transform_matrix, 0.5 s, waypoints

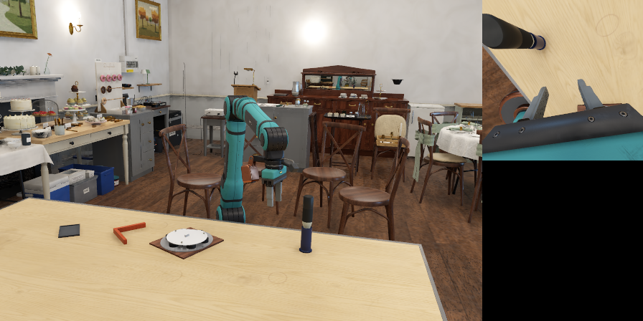R 723 53 194, 2 3 -100, 77 -64 0, 57. Base. Camera 2099 -322 671, -96 17 -23, 18 98 2
matrix: 0.642 0.767 0.025 0.723 0.766 -0.642 0.033 0.053 0.041 -0.002 -0.999 0.194; gripper: 0.057
base: 0.000 0.000 0.000

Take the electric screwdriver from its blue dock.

matrix: 0.642 0.766 -0.001 0.741 0.766 -0.642 0.008 0.177 0.005 -0.006 -1.000 0.240
